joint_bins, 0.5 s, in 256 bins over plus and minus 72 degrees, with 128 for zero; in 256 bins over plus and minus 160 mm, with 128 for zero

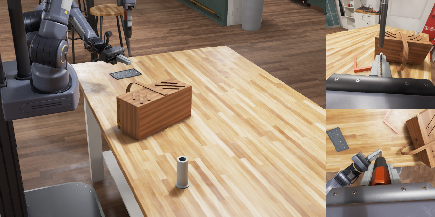R joints -60 46 -31 74 6 76 32, 442 81 1126, 0 0 -100, 0 -100 0, 32. L joints 59 66 38 122 81 29 -8, 434 88 938, 49 -85 -17, -86 -50 0, 2. Torso joints 580. Base. Camera -83 -1859 1673, 30 85 -44, 94 -34 -1

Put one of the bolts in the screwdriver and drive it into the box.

128 128 128 128 128 128 128 2 128 125 129 129 128 128 130 0 128 128 128 128
